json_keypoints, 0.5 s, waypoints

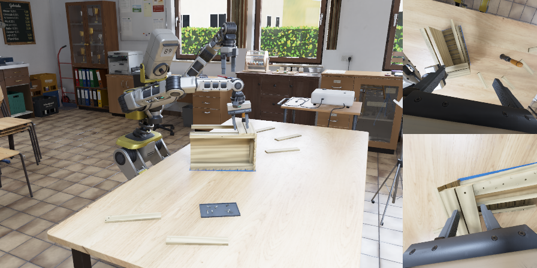R 585 -17 209, 11 8 -99, -86 -49 -13, 49. L 451 105 462, 0 0 -100, -5 100 0, 110. Base. Camera 1252 -1495 662, -50 82 -29, 86 52 0
{"right": {"points": [572.0, -26.7, 328.0, 614.7, -0.1, 213.8, 555.5, -34.2, 204.5]}, "left": {"points": [450.5, 104.7, 582.3, 447.4, 169.5, 462.2, 454.4, 39.7, 462.3]}, "base": [0.0, 0.0, 0.000]}

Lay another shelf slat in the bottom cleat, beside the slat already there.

{"right": {"points": [556.2, -52.3, 352.8, 599.9, -25.7, 238.3, 537.1, -62.0, 229.2]}, "left": {"points": [483.4, 165.9, 552.6, 446.5, 219.4, 432.5, 520.9, 112.7, 432.6]}, "base": [-0.2, 0.0, 0.000]}
